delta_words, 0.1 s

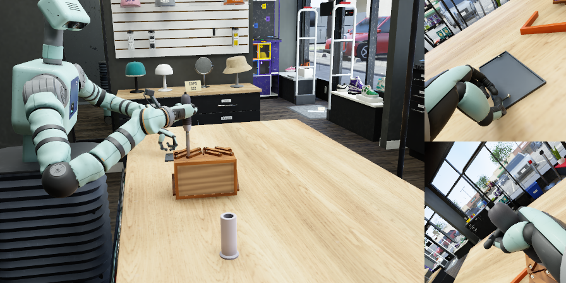R -86 243 1328, 10 -4 99, 99 3 -10, 0, tips 11 47 97, 18 24 96, 5 35 64. L -208 524 1734, 1 94 -34, -100 0 -4, 0, tips 14 -30 91, 15 -49 92, 6 -37 63. Base. Camera 543, -1 27 96, 100 3 0

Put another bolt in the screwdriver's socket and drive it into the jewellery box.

R right 1 down 3 tipaway 1t507511494i501493495m500500497 L right 1 down 3 near 2 tipaway 0t501500500i500500500m500500500 B500500500
